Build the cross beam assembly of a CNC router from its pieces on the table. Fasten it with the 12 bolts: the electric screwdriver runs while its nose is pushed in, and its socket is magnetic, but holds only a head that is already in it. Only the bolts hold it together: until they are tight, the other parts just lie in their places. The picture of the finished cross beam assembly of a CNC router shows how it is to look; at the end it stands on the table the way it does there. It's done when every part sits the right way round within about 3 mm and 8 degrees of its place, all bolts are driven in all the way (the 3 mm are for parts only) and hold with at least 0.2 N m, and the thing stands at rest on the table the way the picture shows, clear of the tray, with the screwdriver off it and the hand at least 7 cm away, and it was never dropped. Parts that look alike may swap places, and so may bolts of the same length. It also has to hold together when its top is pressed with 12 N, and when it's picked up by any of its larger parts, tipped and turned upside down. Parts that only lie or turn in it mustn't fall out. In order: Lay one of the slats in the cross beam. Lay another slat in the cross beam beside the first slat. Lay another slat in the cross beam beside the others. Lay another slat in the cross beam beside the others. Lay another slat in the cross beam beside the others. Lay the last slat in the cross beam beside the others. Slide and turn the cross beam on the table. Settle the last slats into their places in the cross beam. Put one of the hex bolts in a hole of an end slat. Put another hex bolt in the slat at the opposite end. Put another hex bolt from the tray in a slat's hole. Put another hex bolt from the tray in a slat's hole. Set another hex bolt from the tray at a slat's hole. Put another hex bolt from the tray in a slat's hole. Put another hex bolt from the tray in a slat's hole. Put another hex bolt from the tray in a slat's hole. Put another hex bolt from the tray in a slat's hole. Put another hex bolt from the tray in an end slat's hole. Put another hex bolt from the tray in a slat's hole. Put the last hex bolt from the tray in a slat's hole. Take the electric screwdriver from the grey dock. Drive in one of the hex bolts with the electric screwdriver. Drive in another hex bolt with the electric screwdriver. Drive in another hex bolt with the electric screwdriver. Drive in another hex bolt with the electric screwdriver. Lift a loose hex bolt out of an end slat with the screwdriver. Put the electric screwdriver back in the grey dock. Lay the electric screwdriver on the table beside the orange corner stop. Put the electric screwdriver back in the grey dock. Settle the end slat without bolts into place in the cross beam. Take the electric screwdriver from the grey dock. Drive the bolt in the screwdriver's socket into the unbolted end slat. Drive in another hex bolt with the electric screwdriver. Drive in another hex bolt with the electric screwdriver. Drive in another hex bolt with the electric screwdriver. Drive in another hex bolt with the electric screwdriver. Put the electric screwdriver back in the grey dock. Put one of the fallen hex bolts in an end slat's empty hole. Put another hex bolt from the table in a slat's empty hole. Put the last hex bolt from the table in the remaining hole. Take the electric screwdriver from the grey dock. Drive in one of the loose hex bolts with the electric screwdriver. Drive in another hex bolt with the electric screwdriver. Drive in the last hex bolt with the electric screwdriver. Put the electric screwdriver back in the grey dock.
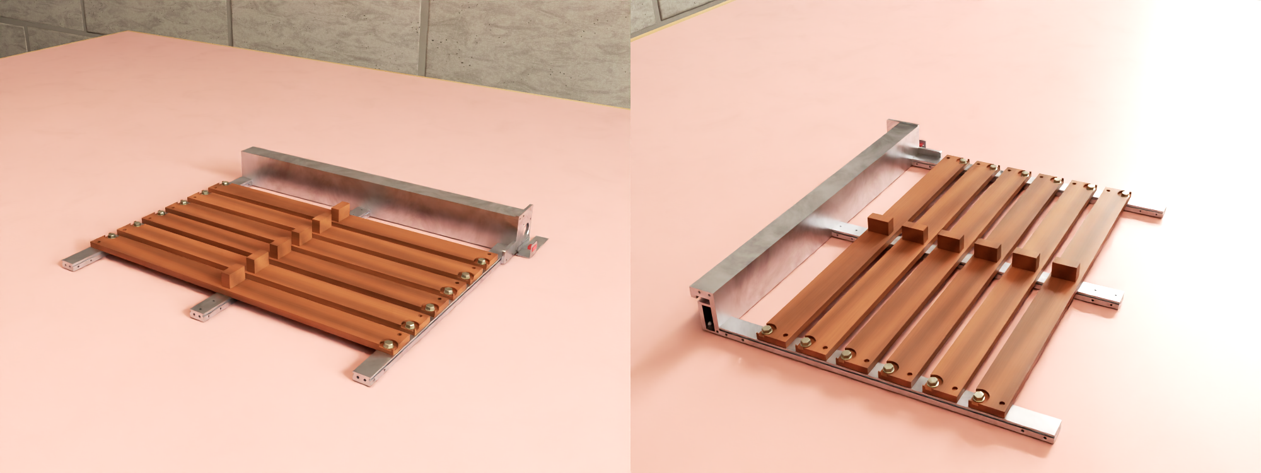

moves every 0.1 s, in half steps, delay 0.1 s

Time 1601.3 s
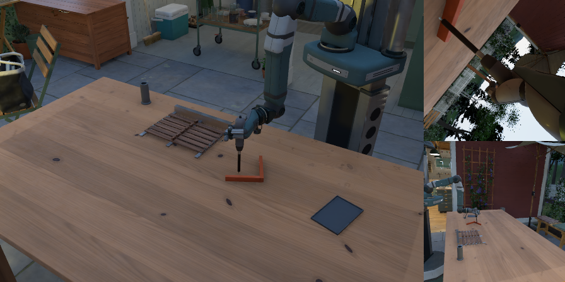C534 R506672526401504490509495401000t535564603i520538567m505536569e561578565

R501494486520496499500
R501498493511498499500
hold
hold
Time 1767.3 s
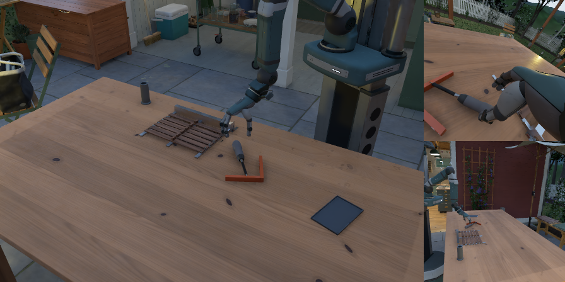C534 R523694560502594466400500494063t515508625i521585626m504587626e558558587

Rt500501500
hold
Rt500498500i500500499
Rt500503499i500497499m500498499
Rt501509499i500494499m500496499
Rt501513499i500492500m500495500
Rt500498500i500503501m500501501
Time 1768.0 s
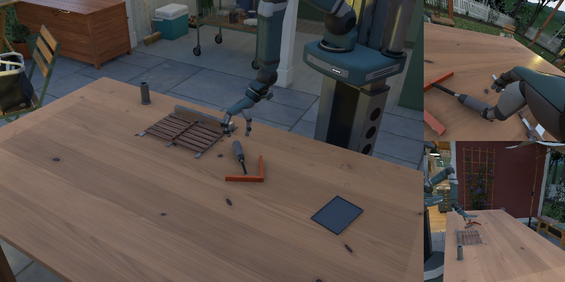C534 R523694560502594466400500494049t516515624i521578625m504580625e558558587

hold
Rm500503500
hold
Rt500499500
hold
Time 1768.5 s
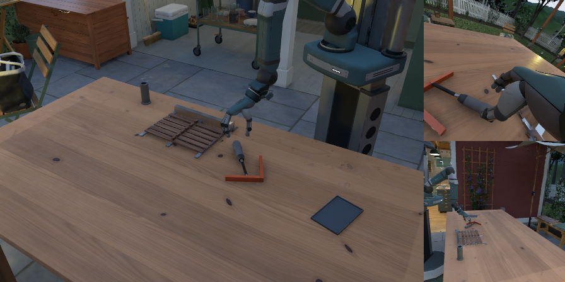C534 R523694560502594466400500494056t515511624i521582626m504582625e558558587

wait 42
R501502497t500501500
R501514486500496500500t500507500i500497500m500498500
R502528474503492501500t501515499i500492499m500495499
R501542468504488500500t501522497i500486498m500492499
R503548467504488500500t501518497i500487498m500491499
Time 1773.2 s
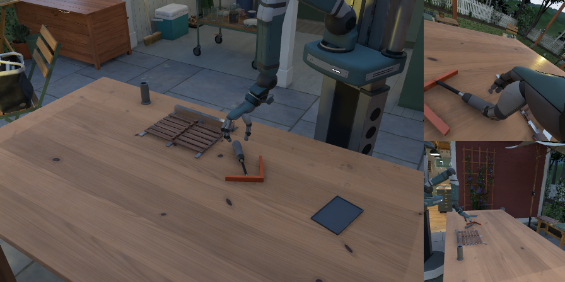C534 R523698556503594467401500490042t516521624i521577625m504579625e557561584

R502546478503492501500t499490501i500504501m500501501
R502542492503496501500t499484502i500509501
R501534497
R502524499
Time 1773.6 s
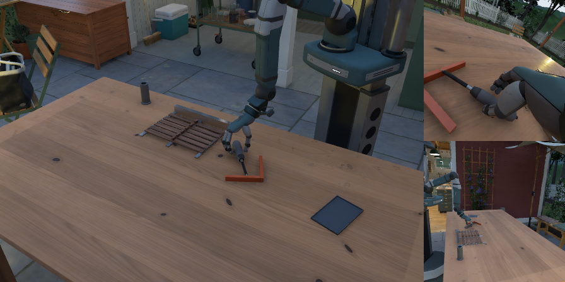C534 R524708552505595470401500484043t515519624i521577625m504578625e554570579

R502512499
hold
R500500500500500500500
hold
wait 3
